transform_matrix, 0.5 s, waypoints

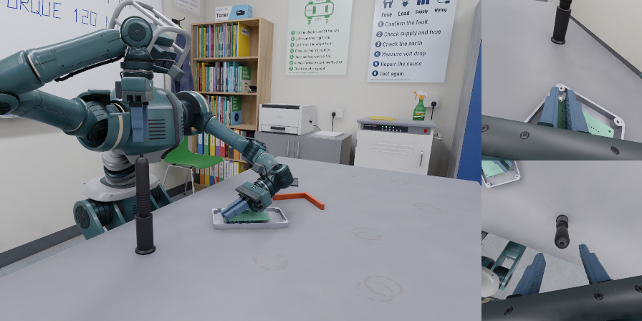R 329 -328 279, -1 0 -100, 58 -81 -1, 52. L 425 -109 36, -46 -78 -42, -86 50 0, 11. Base. Camera 856 -839 379, -46 86 -22, 88 48 2
right matrix: 0.813 0.582 -0.005 0.329 0.582 -0.813 0.004 -0.328 -0.002 -0.006 -1.000 0.279; gripper: 0.052
left matrix: -0.216 -0.864 -0.455 0.425 -0.365 0.504 -0.783 -0.109 0.906 -0.003 -0.424 0.036; gripper: 0.011
base: 0.000 0.000 0.000

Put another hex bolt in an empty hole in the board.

right matrix: 0.814 0.580 -0.006 0.329 0.581 -0.814 0.004 -0.328 -0.003 -0.007 -1.000 0.279
left matrix: -0.216 -0.864 -0.455 0.428 -0.365 0.504 -0.783 -0.103 0.905 -0.003 -0.424 0.059
